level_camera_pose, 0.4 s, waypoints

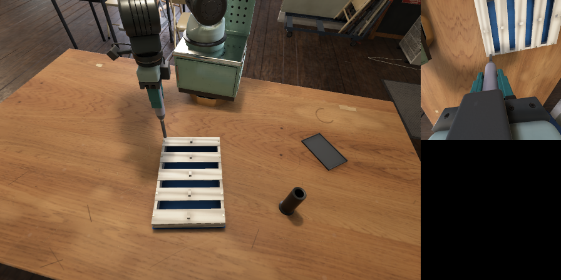R -138 413 467, 0 100 -1, 3 -1 -100, 30. Camera 651, 3 79 62, 100 -4 0
R466603367500600499503499400030

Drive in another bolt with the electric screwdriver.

R465604367500600500503500400000
